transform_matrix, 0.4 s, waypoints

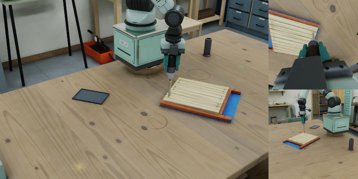R 347 -120 177, -1 1 -100, -56 -83 0, 36. Camera 1258 -960 778, -71 50 -50, 58 82 0
matrix: 0.828 -0.560 -0.013 0.347 -0.560 -0.828 0.006 -0.120 -0.014 0.003 -1.000 0.177; gripper: 0.036

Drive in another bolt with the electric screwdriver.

matrix: 0.828 -0.560 -0.007 0.403 -0.560 -0.828 0.004 -0.091 -0.008 0.001 -1.000 0.212; gripper: 0.026
